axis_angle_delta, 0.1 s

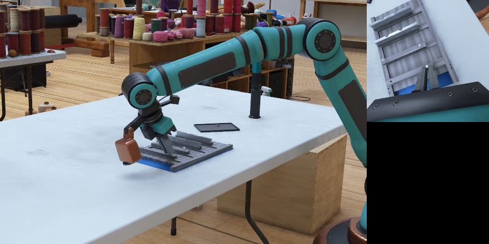R 585 554 45, -11 -50 -86, -97 22 -1, 6. Base. Camera -409 1958 572, 54 -80 -25, -83 -56 2

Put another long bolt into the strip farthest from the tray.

position: 0.0 0.0 -0.3; rotation: -0.60 0.58 0.55 0.1; gripper: 0.0
base: 0.0 0.0 0.0
